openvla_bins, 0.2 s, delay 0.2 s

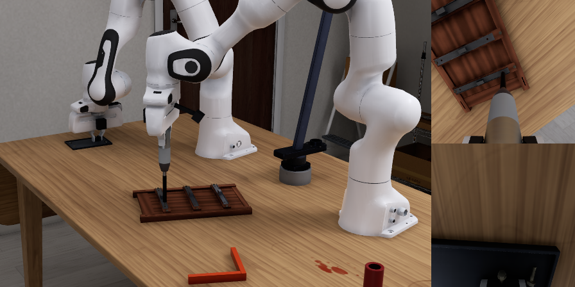R -434 -21 2511, -2 95 31, 83 -16 54, 6. L -136 -14 1833, 0 95 30, -19 30 -94, 32. Camera 774, 2 -95 -31

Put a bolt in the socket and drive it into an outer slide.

128 128 127 128 128 128 0 128 128 128 128 128 128 0
